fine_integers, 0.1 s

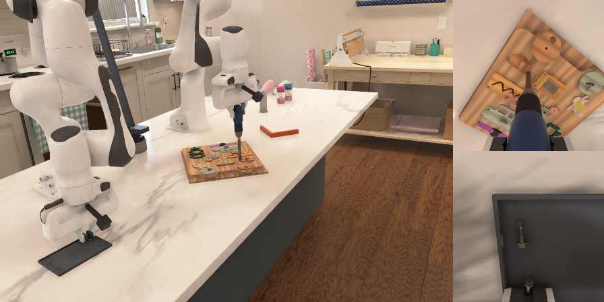R 363 -573 17, 0 0 -100, -13 -99 0, 7. L 489 28 199, 1 0 -100, -21 -98 0, 35. Camera 1167 -1151 567, -50 80 -35, 86 51 -6
36280,-57345,1688,31325,-2070,32,728,48884,2775,19920,31238,-3294,211,3450

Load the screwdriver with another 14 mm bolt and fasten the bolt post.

36292,-57338,1662,31324,-2070,31,864,48790,2801,19520,31237,-3297,192,2461
